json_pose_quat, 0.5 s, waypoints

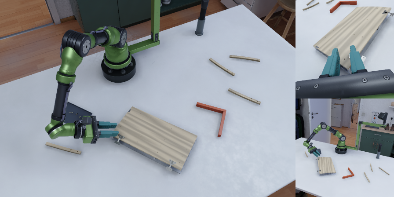R 347 -161 74, 18 89 -43, 98 -21 -3, 26. Camera 854 -260 967, -53 26 -81, 45 90 0
{"arm": {"position": [0.347, -0.161, 0.074], "rotation": [0.345, -0.662, -0.524, -0.410], "gripper": 0.026}}

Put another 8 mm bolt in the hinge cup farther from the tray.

{"arm": {"position": [0.307, -0.193, 0.080], "rotation": [0.136, -0.870, -0.407, -0.243], "gripper": 0.030}}
